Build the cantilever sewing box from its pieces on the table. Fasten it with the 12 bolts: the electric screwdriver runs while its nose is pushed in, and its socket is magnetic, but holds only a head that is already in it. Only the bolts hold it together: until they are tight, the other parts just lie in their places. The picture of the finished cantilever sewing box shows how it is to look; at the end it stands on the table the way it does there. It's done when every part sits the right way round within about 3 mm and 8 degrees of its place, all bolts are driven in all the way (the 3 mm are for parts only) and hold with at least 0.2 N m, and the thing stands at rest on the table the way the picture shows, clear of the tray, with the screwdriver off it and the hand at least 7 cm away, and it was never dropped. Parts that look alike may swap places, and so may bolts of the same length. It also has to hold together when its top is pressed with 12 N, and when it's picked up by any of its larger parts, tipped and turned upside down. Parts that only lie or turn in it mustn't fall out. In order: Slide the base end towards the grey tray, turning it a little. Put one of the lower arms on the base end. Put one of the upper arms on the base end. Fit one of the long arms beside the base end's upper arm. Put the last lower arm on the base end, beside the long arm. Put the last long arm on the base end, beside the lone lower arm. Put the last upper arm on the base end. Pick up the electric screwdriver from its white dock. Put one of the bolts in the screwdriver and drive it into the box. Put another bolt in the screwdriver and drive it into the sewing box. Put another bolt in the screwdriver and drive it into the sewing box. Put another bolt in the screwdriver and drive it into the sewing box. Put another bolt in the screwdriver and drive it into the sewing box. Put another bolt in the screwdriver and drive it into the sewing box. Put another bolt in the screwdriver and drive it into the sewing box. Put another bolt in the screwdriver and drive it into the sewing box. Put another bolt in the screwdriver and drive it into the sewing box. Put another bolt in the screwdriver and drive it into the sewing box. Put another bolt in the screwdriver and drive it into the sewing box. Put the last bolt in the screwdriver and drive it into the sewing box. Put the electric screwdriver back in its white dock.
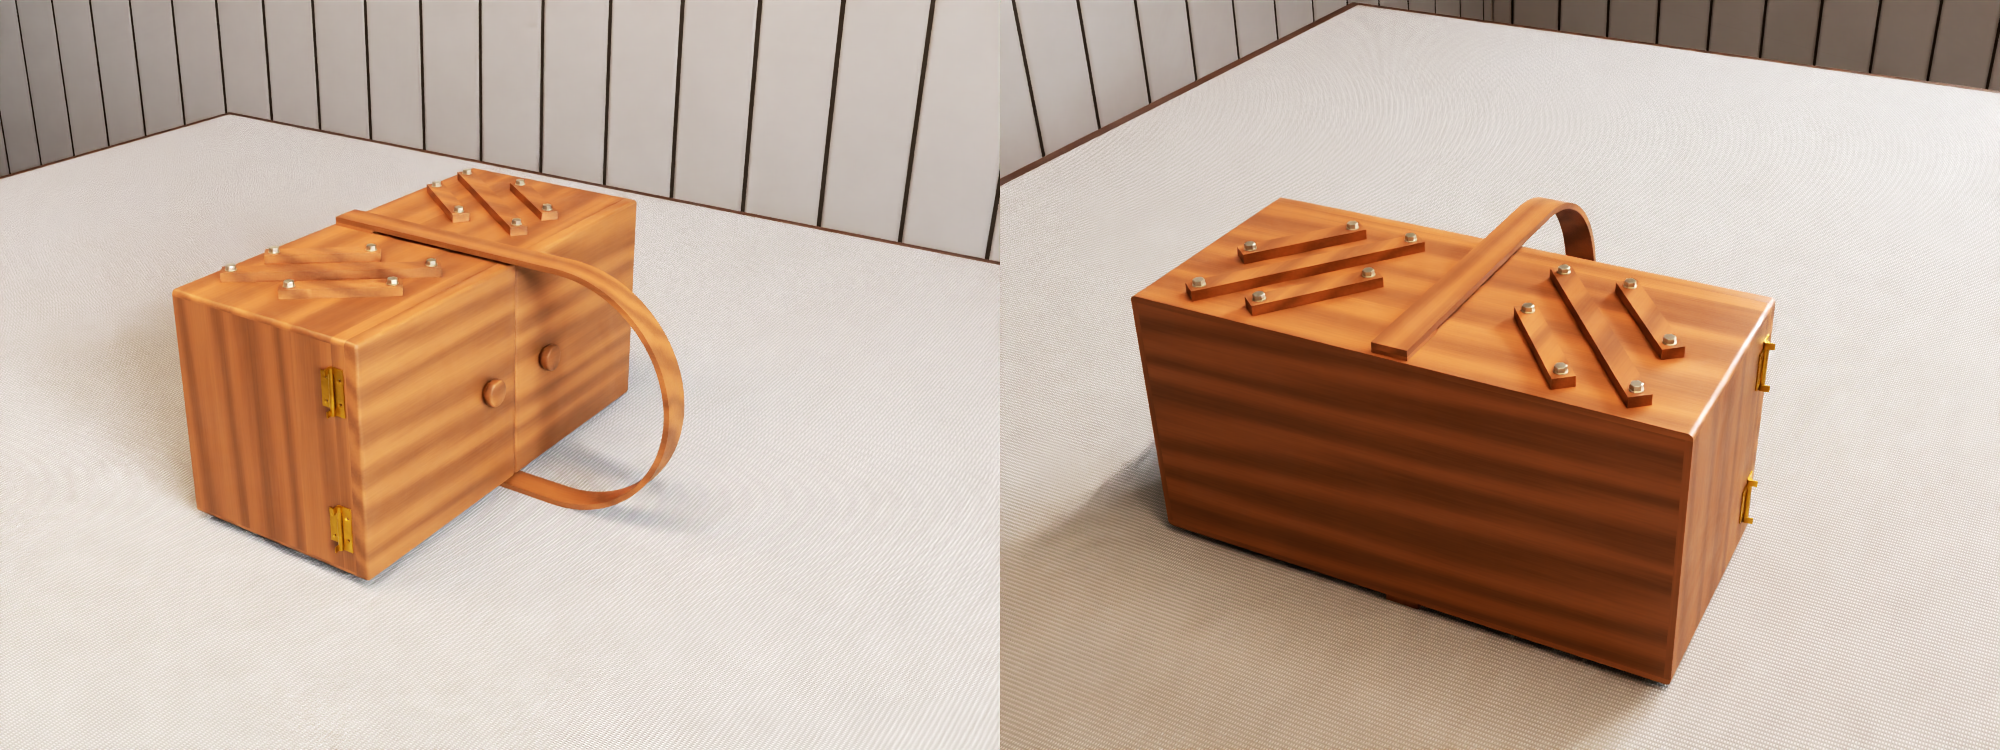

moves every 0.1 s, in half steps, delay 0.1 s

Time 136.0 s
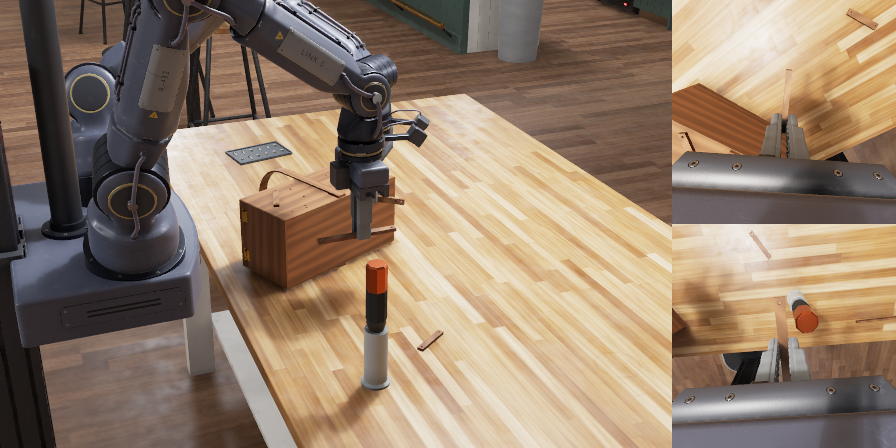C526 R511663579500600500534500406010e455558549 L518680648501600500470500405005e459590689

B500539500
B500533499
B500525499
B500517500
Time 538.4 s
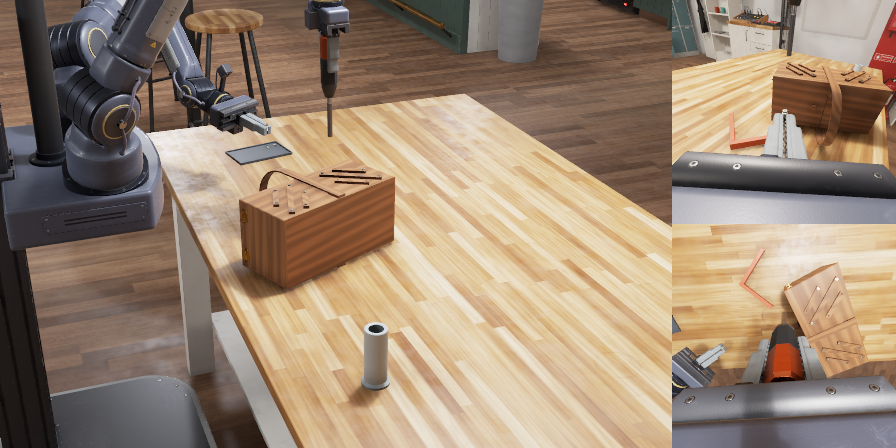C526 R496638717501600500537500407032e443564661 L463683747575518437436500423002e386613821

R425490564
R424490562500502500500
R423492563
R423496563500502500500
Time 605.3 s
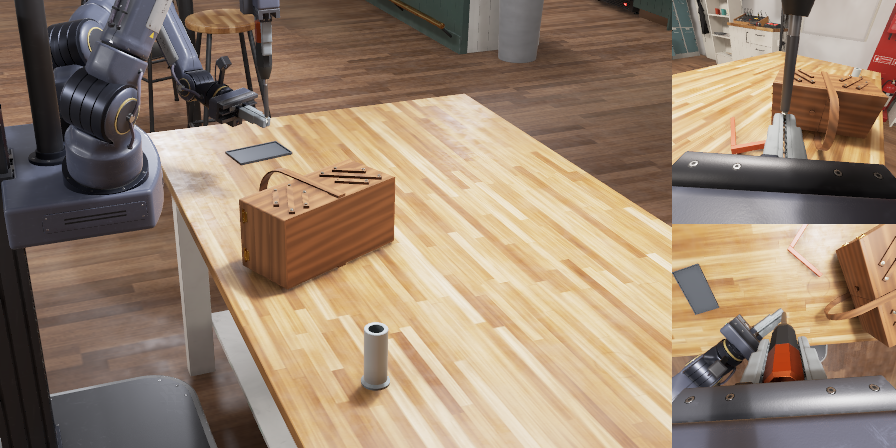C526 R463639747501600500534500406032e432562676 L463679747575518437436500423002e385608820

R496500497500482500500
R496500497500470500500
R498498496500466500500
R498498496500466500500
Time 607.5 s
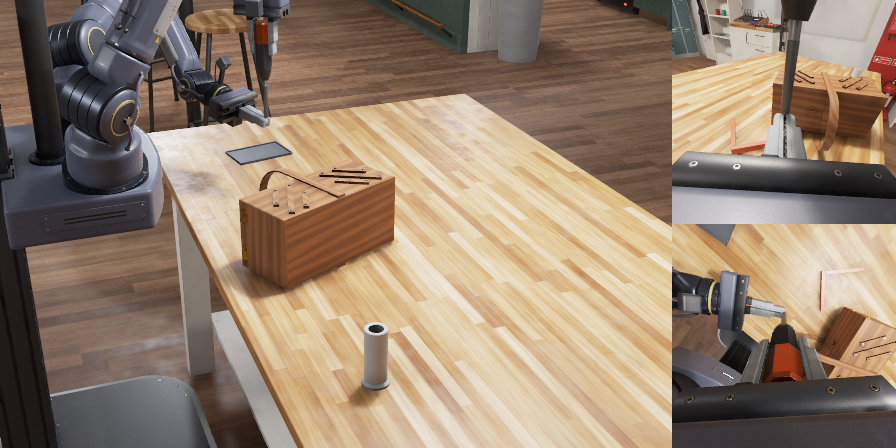C526 R462639747500600501594500465032e437564674 L463679747575517437436500423001e385608820

Re493500508
hold
hold
hold
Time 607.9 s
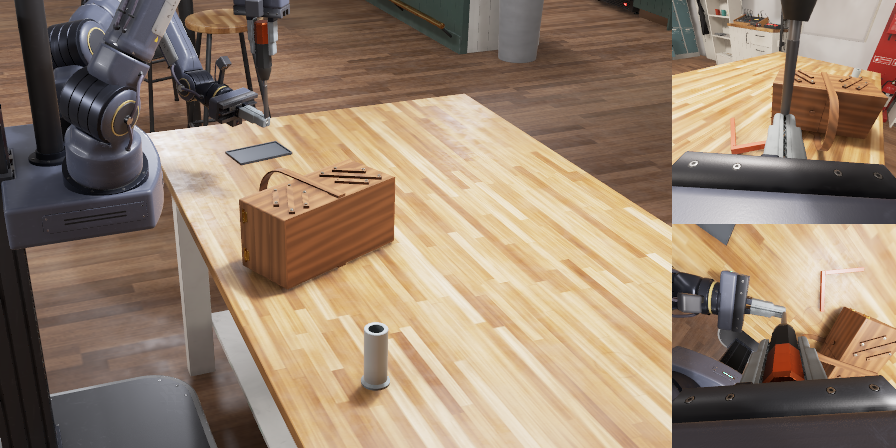C526 R462639747500600501594500465032e436564674 L463679747575517437436500423001e385608820

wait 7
L498498496500500500514
L498498496500500500509
hold
hold
L499500498
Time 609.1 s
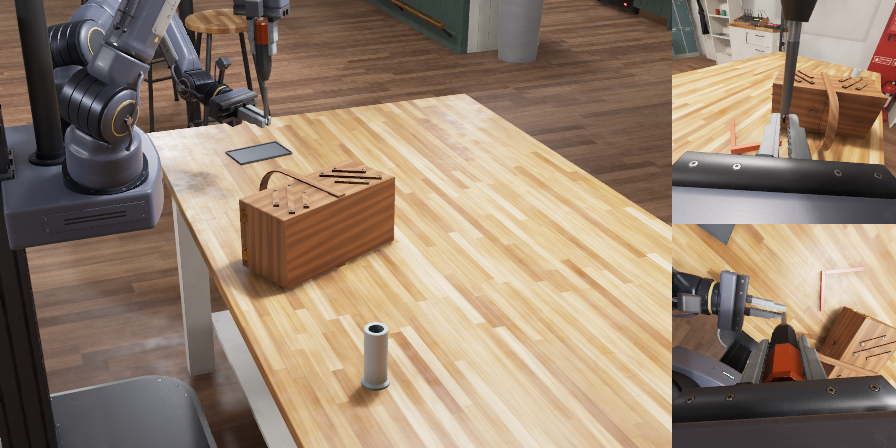C526 R462639747500600500594500465032e436564674 L463679747575517437436500423015e385608820

hold
hold
hold
hold
L498506496
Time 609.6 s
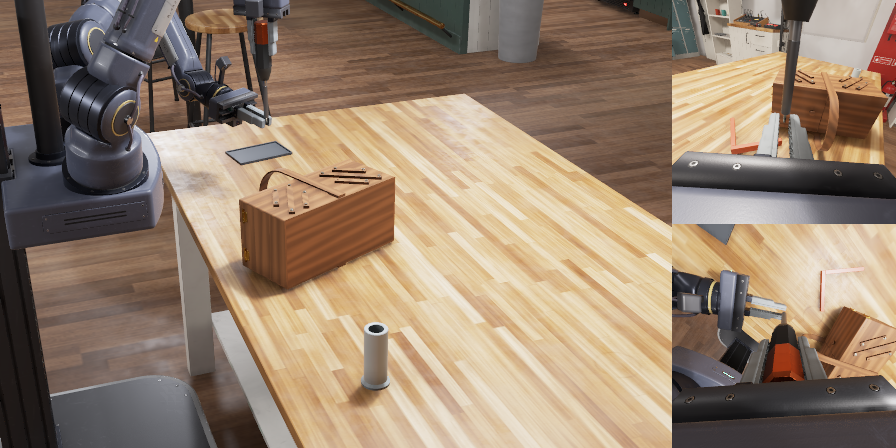C526 R462639747500600500594500465032e436564674 L463679747575517437436500423011e385608820

L498516496
L499520498
L499518498
L499510498
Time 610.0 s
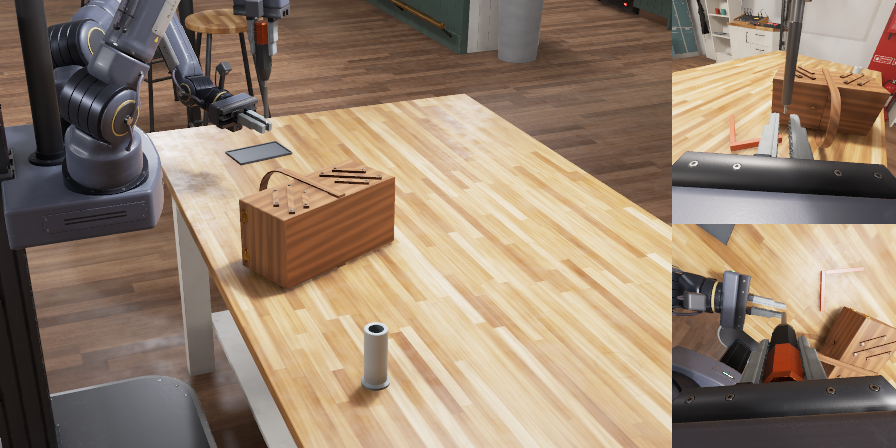C526 R462639747500600500594500465032e436564674 L463682747575517437436500423011e386611821

hold
hold
hold
hold
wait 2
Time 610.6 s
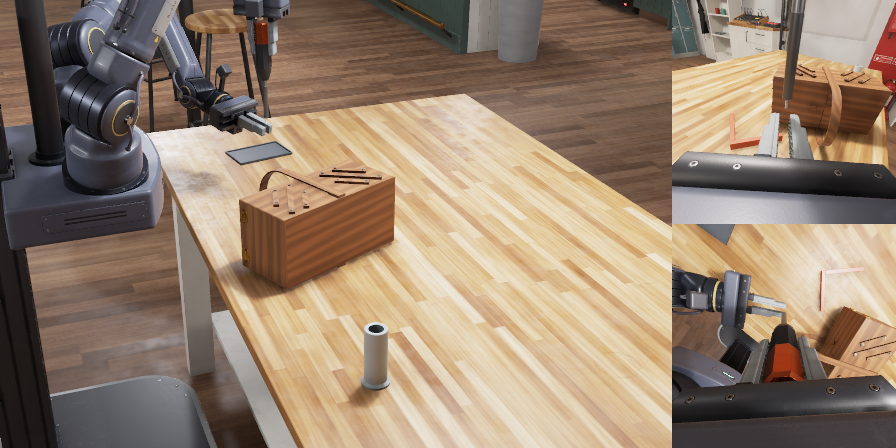C526 R462639747500600500594500465032e436564674 L463683747575517437436500423011e386613821

hold
hold
hold
hold
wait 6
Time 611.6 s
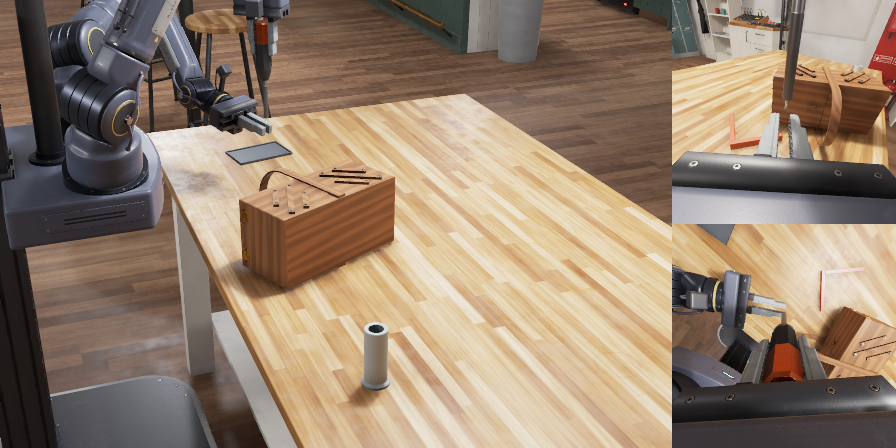C526 R462639747500600500594500465032e436564674 L463683747575517437436500423011e386613821

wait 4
R503496492500506500500 L497498499508500498500
R509498482500514500500 L496496502521504498500
R521498462500522500500 L492492506537508497500
R536496440500530500500 L486488512554514496500
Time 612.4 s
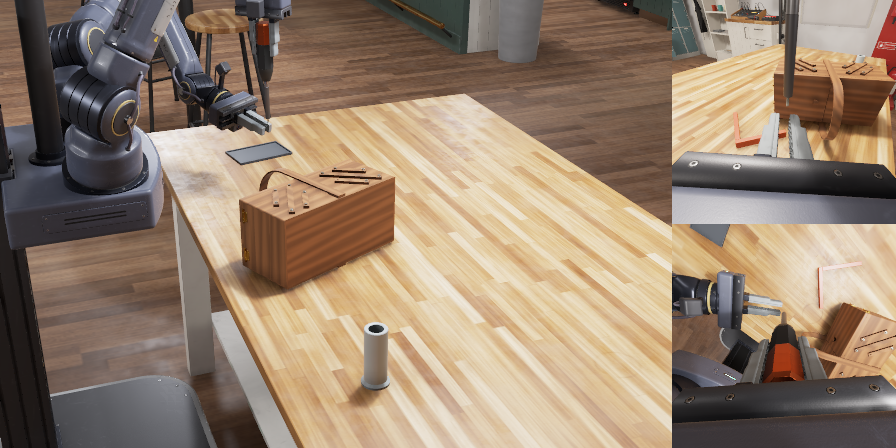C526 R464639745500600500591500458032e436563674 L462683748574523437434509425011e386610820

R549496425500534500500 L482484518567520494500
R557500416500536500500 L479478525570526495500
R558502413500534500500 L475476529568530496500
R558500413500534500500 L472474533566532497500
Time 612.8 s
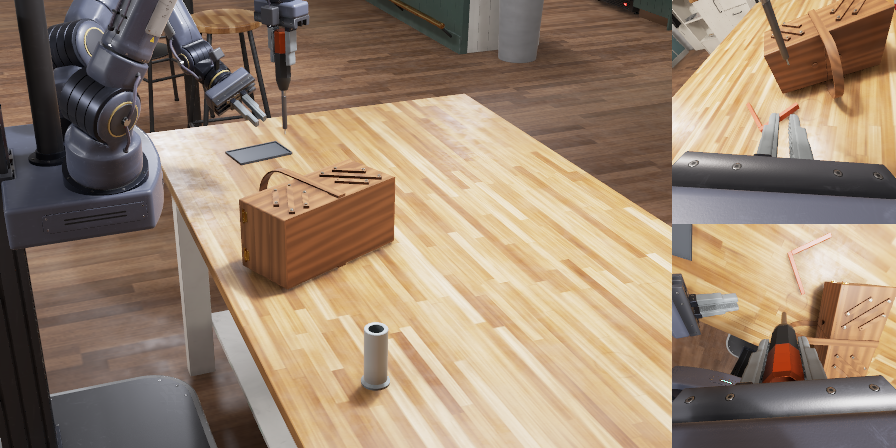C526 R476640728500600500577500436032e437561664 L458679754566551444425544451011e383588811

R558500413500532500500 L470472534564536500500
R560502412500534500500 L469468536563542503500
R558502413500532500500 L470468534559546505500
R559502415499534498500 L467470536556548507500
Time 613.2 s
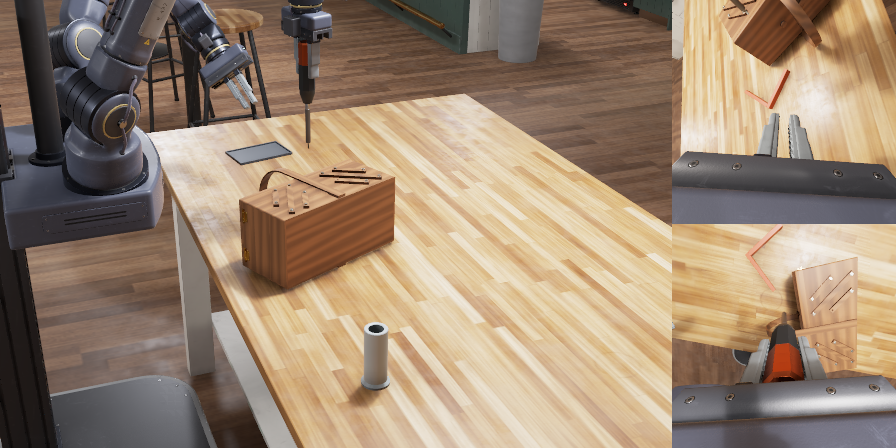C526 R489641710500600501558501419032e438560655 L453672762551575457417556500011e378567791

R556504418499534498500 L468470537552550509500
R552506423500530500500 L468468537549554512500
R542508435500522500500 L468468537550556517500
R529508456 L467470536544558520500
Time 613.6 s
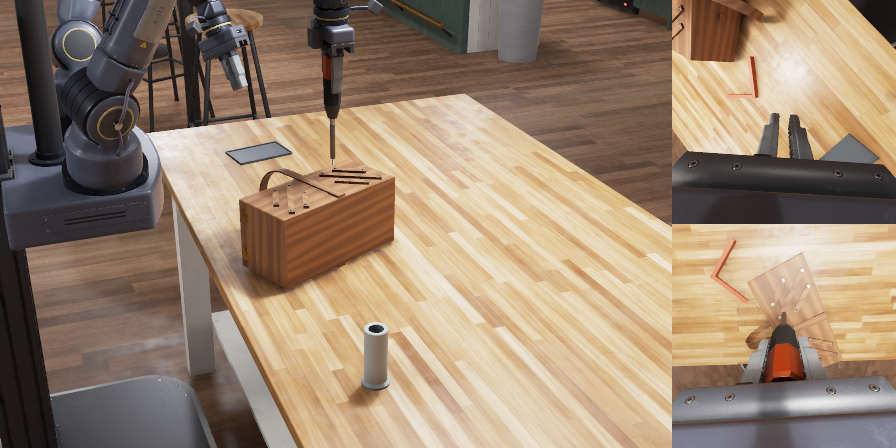C526 R502643692500600500537500407032e440561649 L446665770532591474425541552011e372558777

R515506476500502500500 L468474533539560522500
R504502491 L469476532536560526500
L475480525531552524500
L482488514521538518500
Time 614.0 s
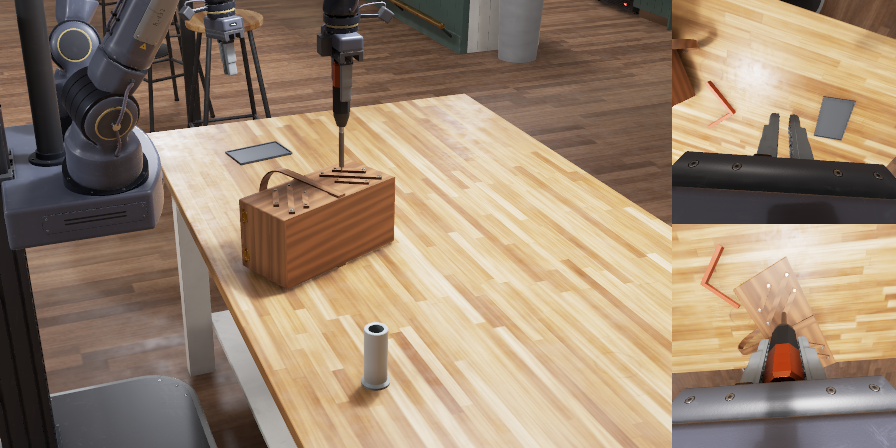C526 R505644687500600501535501406032e441562648 L440659777509599493452510587011e371556774

L489494506511524512500
hold
L497500499501502502500
hold
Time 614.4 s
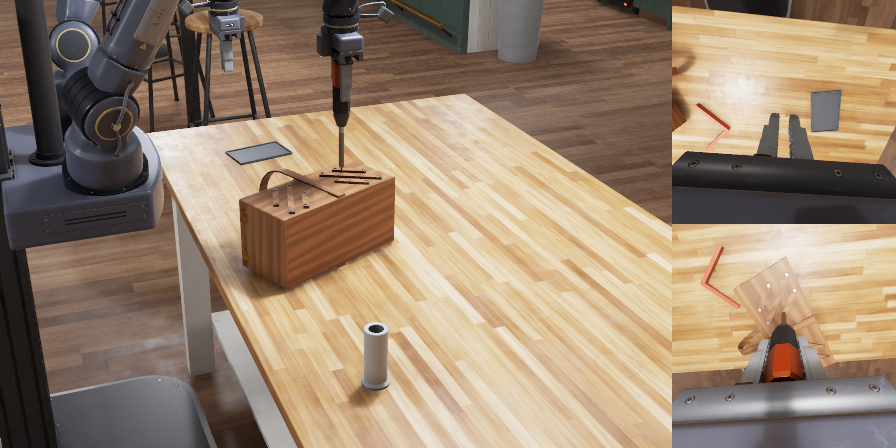C526 R505644688500600500535500406032e441562648 L439658778501600500465500594011e373556773

hold
hold
hold
hold
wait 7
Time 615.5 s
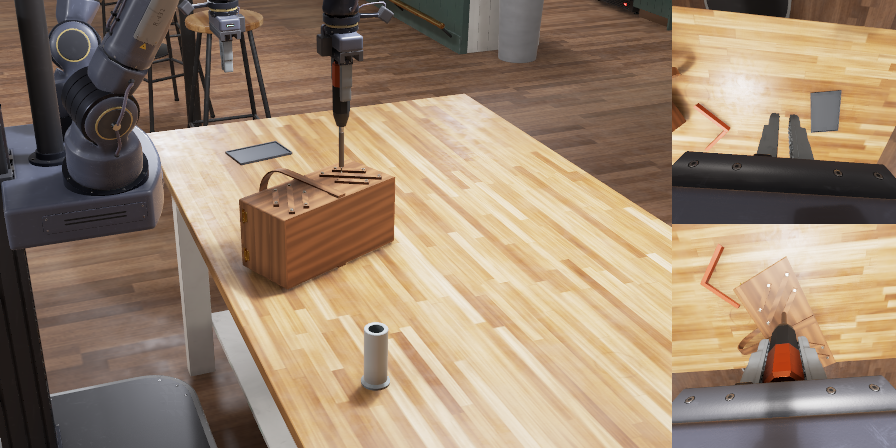C526 R505644688500600500535500406032e441562648 L439658778501600500465500594011e373556773

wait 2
R495500498
R489504497
R486506496
R489504497
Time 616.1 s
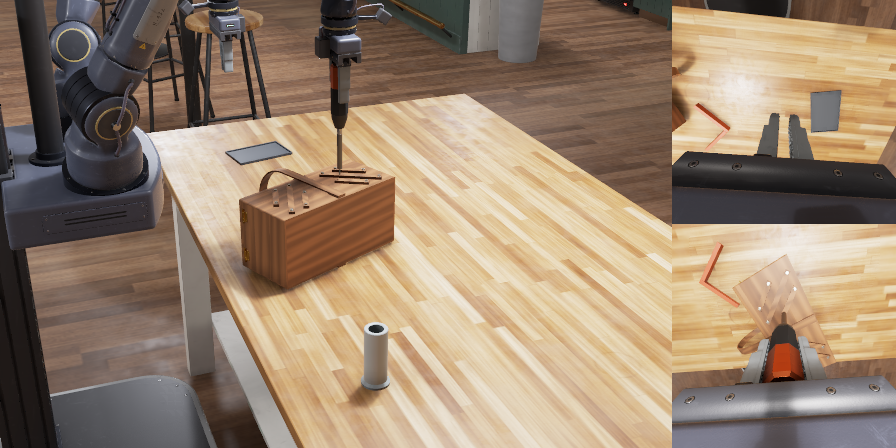C526 R503645687500600500535500406032e441561647 L439658778501600500465500594011e373556773

R495502498
R497500499
R497500499
R497500499
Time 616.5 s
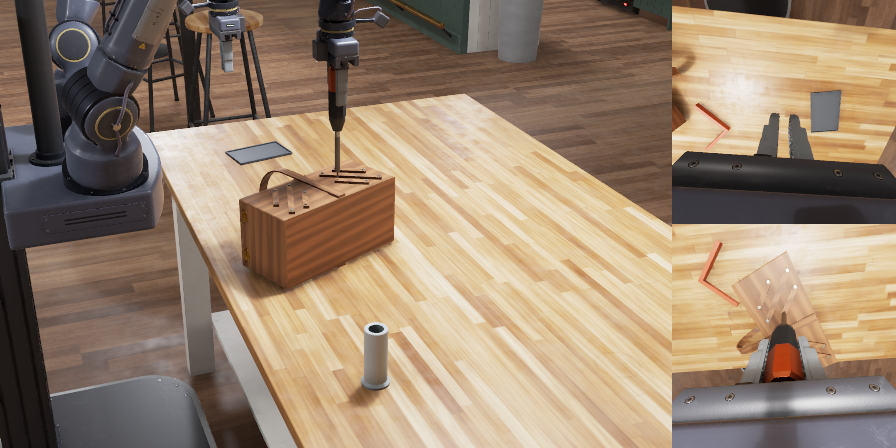C526 R503647687500600500535500406032e440561647 L439658778501600500465500594011e373556773

hold
hold
hold
hold
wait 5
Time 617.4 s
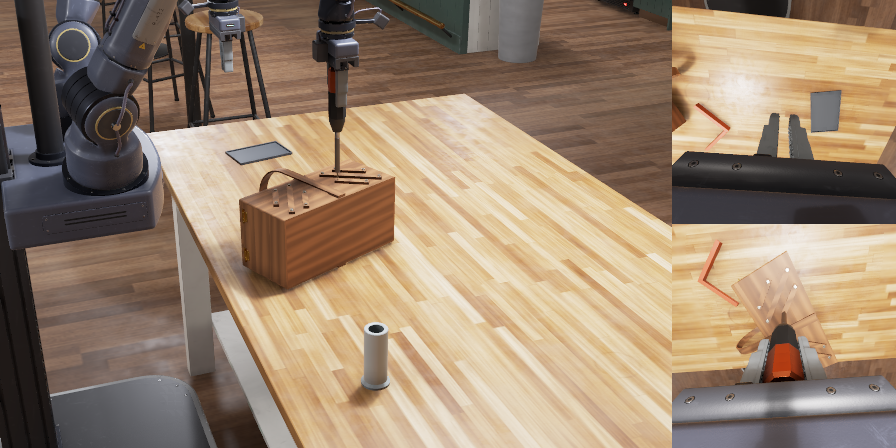C526 R503647687500600500535500406032e441561647 L439658778501600500465500594011e373556773

R499498498
hold
R497500499
R497502499
R497502499
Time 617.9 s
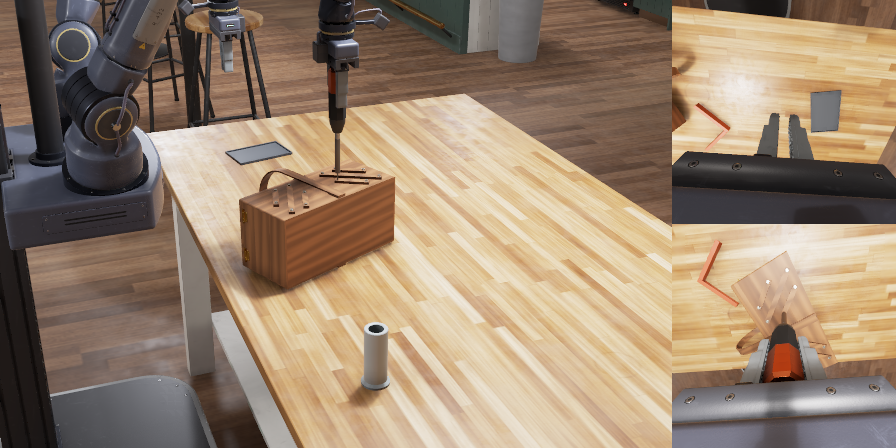C526 R503648687500600500535500406032e441561647 L439658778501600500465500594011e373556773

R497500499
R497500499
R497500499
R498502501
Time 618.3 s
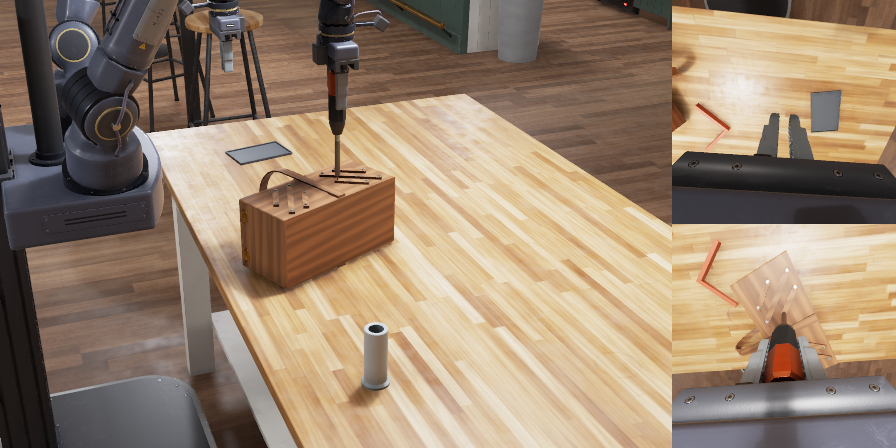C526 R503648687500600500535500406032e441561647 L439658778501600500465500594011e373556773

R498502501
R500502500
hold
R497498499
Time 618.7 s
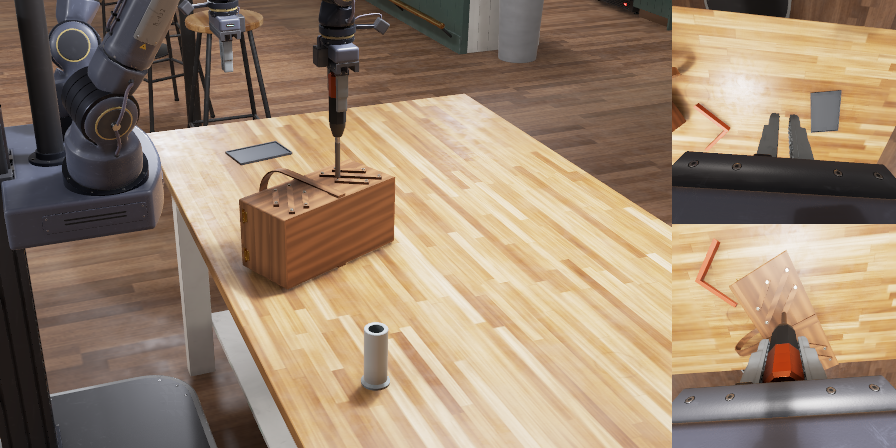C526 R503650687500600500535500406032e441562648 L439658778501600500465500594011e373556773

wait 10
R497498499
R497502499
R497504499
R497506499
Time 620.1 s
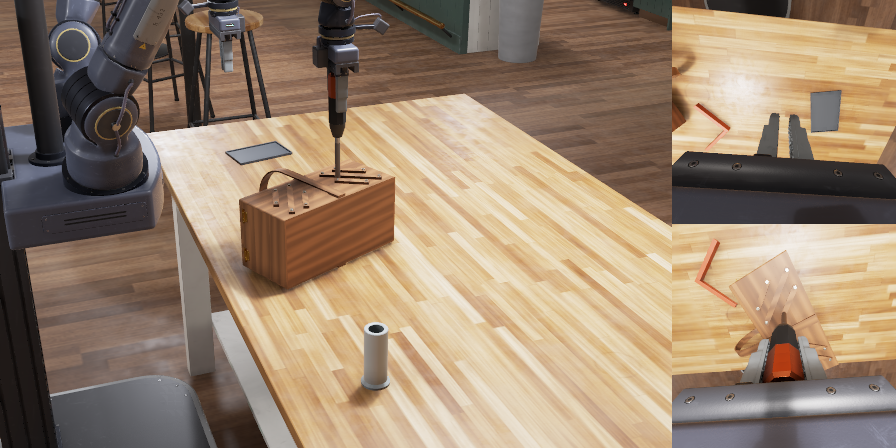C526 R503650687500600500535500406032e441562648 L439658778501600500465500594011e373556773

R497508499
R499508498
R499508498
hold
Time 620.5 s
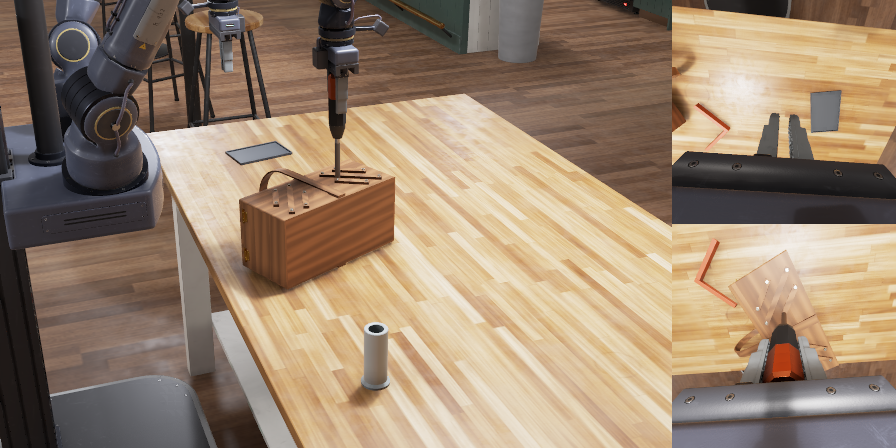C526 R503650687500600500535500406032e442562648 L439658778501600500465500594011e373556773

hold
R497506499
R497508499
hold
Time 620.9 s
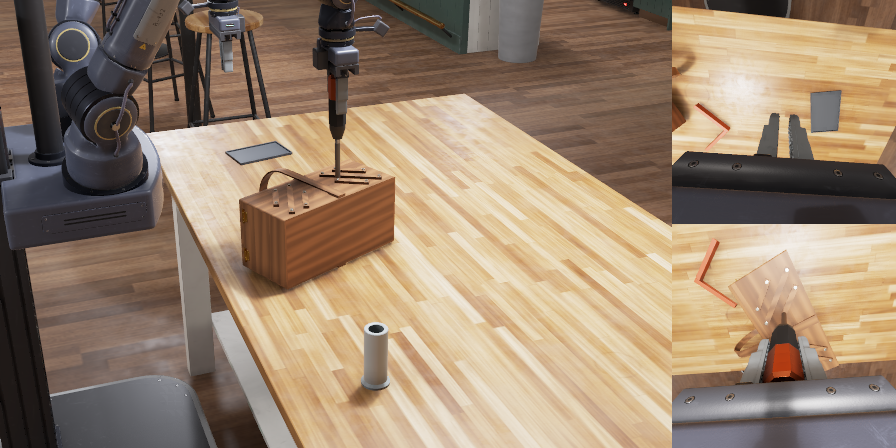C526 R503651687500600500535500406032e442562648 L439658778501600500465500594011e373556773

R499508498
hold
hold
R496508497
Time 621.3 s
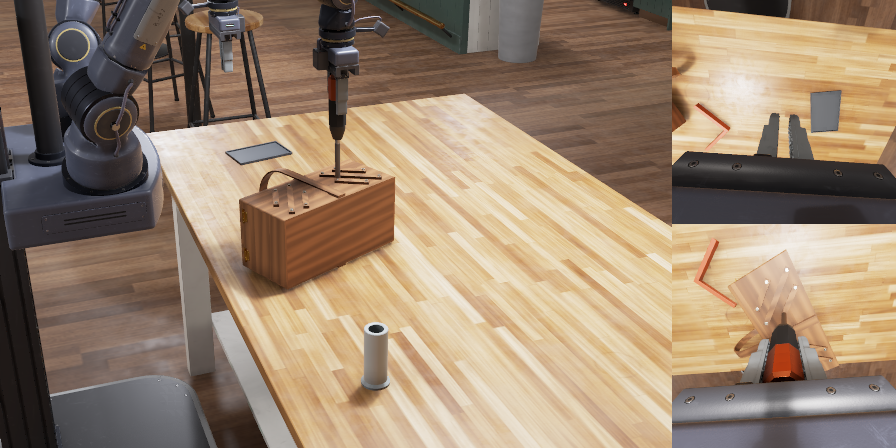C526 R503651687500600500535500406032e442562648 L439658778501600500465500594011e373556773

R496510497
hold
R499510498
R499512498
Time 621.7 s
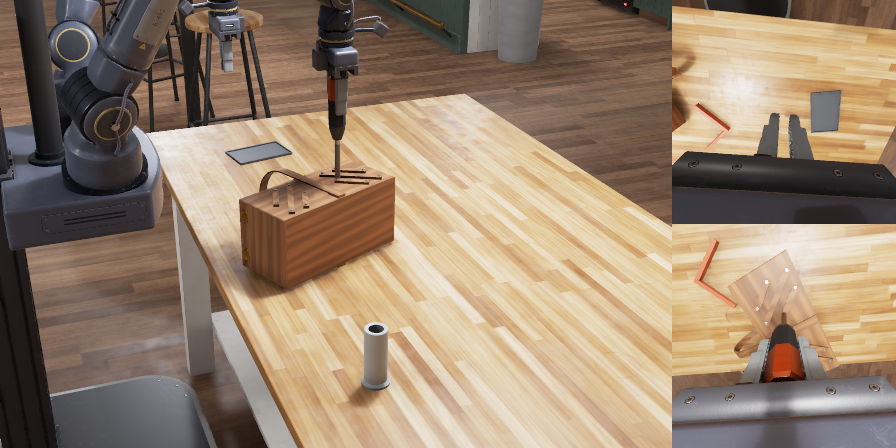C526 R503651687500600500535500406032e442562648 L439658778501600500465500594011e373556773

hold
hold
hold
hold
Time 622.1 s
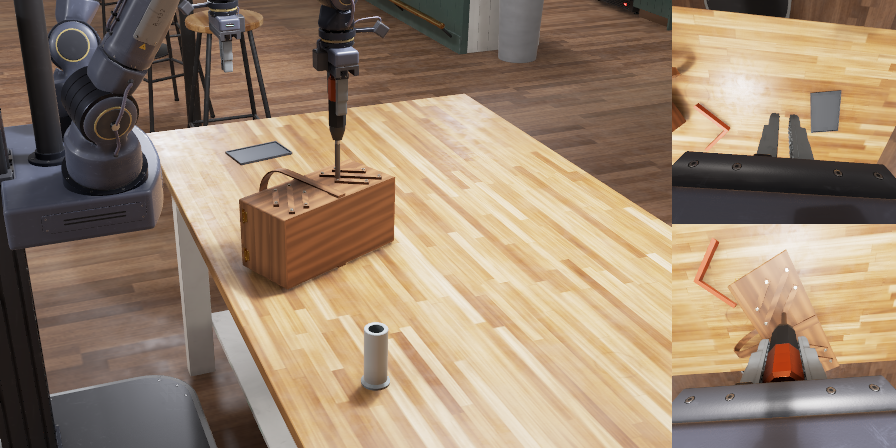C526 R503651687500600500535500406032e442562648 L439658778501600500465500594011e373556773

hold
hold
hold
hold
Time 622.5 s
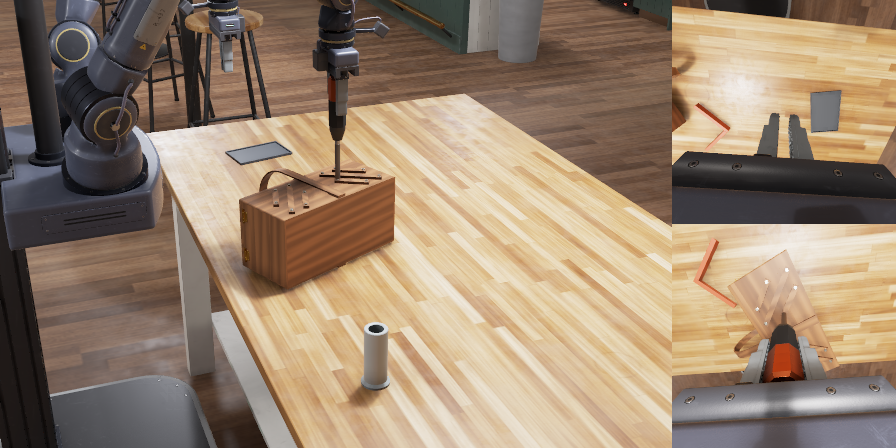C526 R503651687500600500535500406032e442562648 L439658778501600500465500594011e373556773

hold
hold
hold
hold
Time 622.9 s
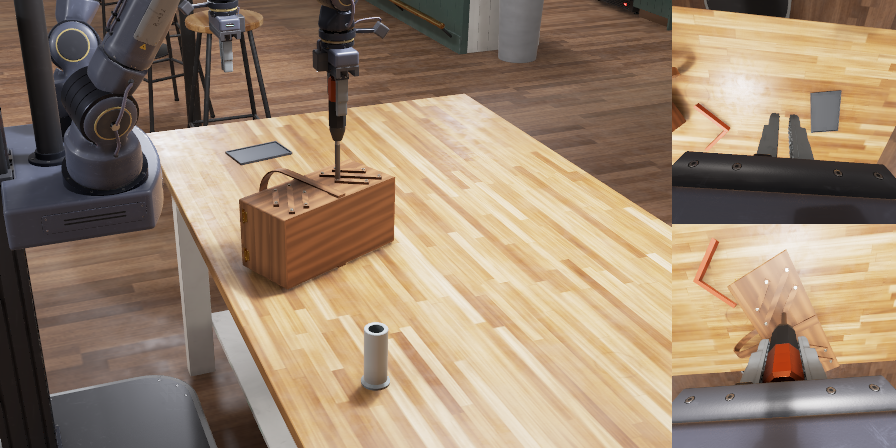C526 R503651687500600500535500406032e442562648 L439658778501600500465500594011e373556773

hold
hold
hold
hold
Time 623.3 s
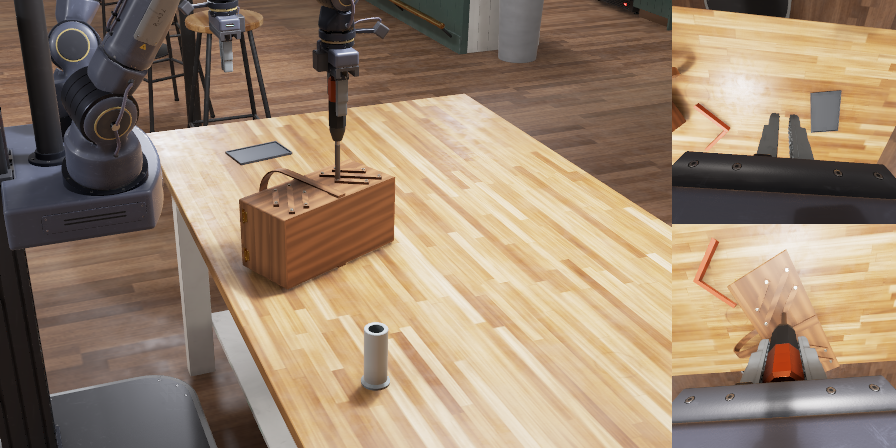C526 R503652687500600500535500406032e442562648 L439658778501600500465500594011e373556773

hold
hold
hold
hold
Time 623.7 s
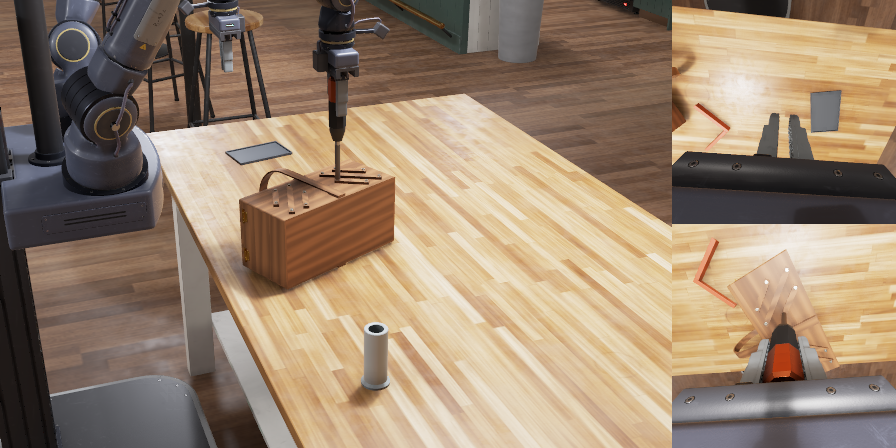C526 R503652687500600500535500406032e442562648 L439658778501600500465500594011e373556773

hold
hold
hold
hold
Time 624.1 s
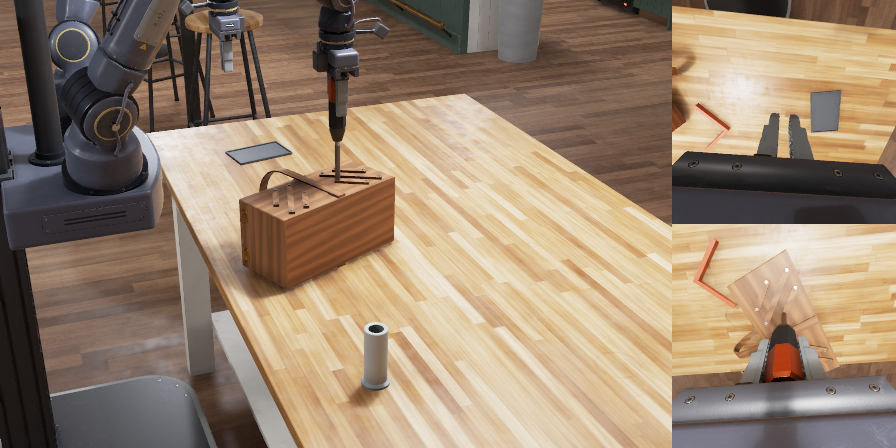C526 R503652687500600500535500406032e442562648 L439658778501600500465500594011e373556773

hold
hold
hold
hold
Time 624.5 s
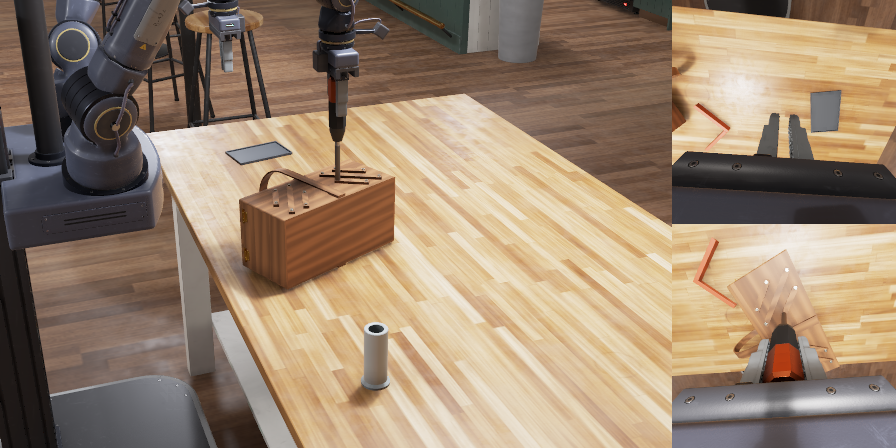C526 R503652687500600500535500406032e442562648 L439658778501600500465500594011e373556773

hold
hold
hold
hold
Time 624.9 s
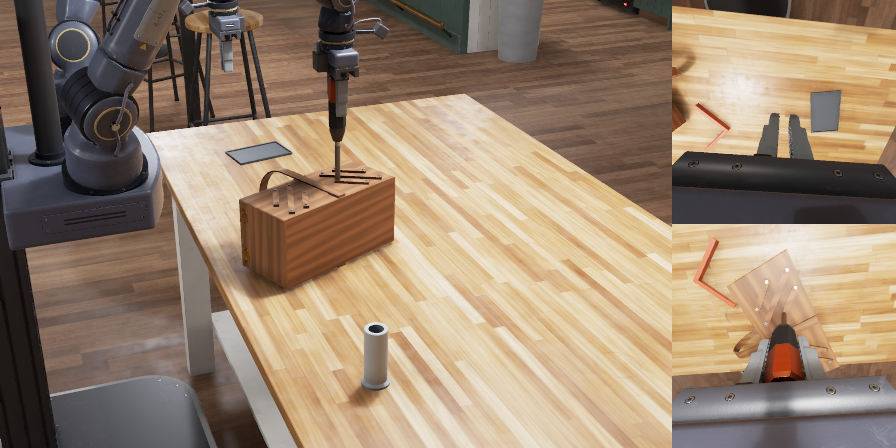C526 R503652687500600500535500406032e442562648 L439658778501600500465500594011e373556773

hold
hold
hold
hold
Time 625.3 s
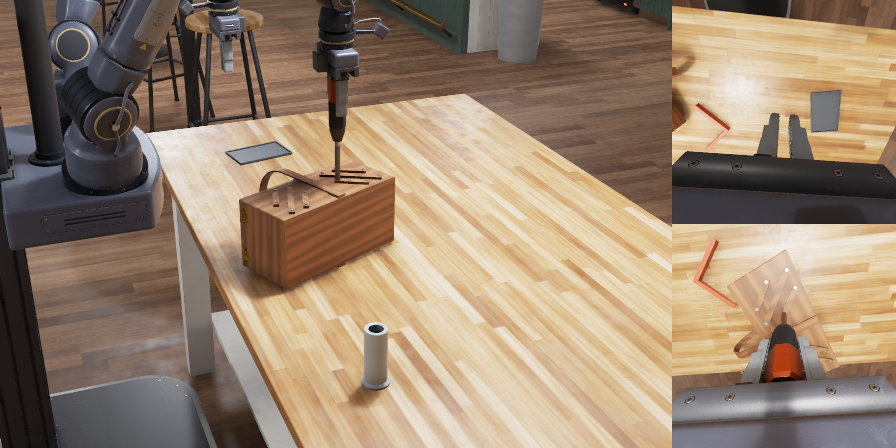C526 R503652687500600500535500406032e442562648 L439658778501600500465500594011e373556773

hold
hold
hold
hold
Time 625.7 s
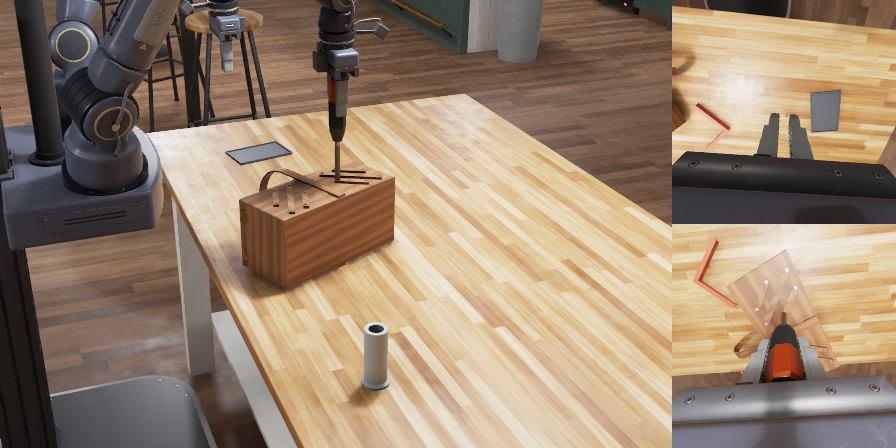C526 R503652687500600500535500406032e442562648 L439658778501600500465500594011e373556773

hold
hold
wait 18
R499504498
R499498498
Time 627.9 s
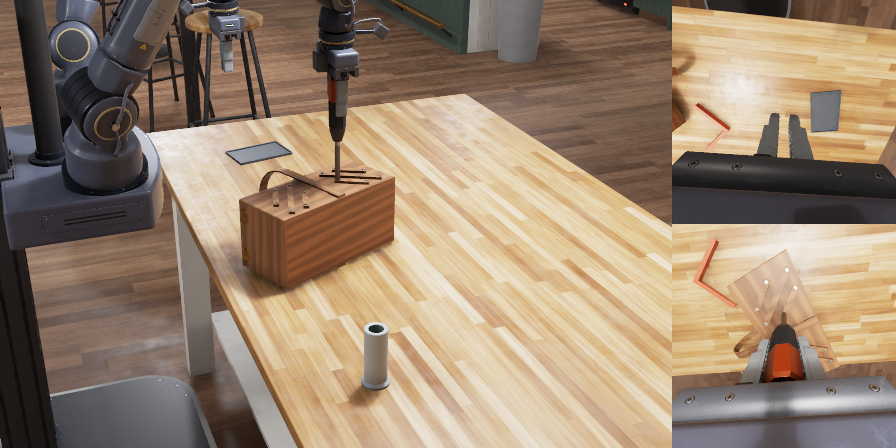C526 R503652687500600500535500406032e442562648 L439658778501600500465500594011e373556773

R499496498
R497496499500494500500
R497498499500490500500
R497494499
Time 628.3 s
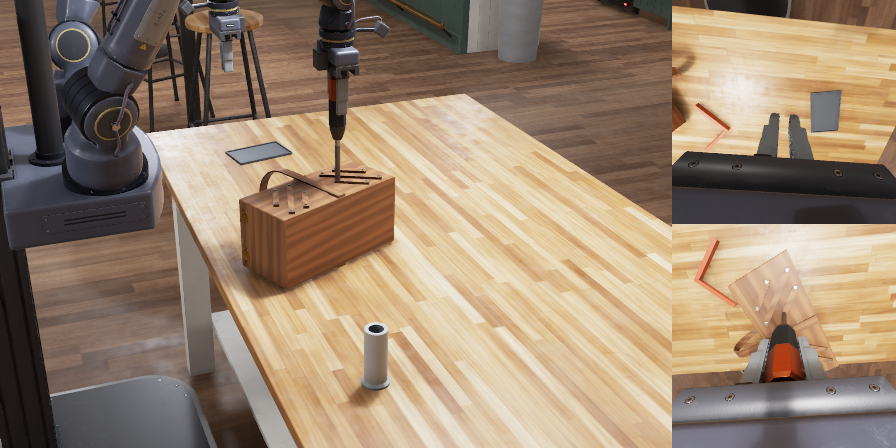C526 R503651687500600500536500407032e442562648 L439658778501600500465500594011e373556773

R496488497502498499500
R497478499
R497466499500502500500
R497454499498504501500
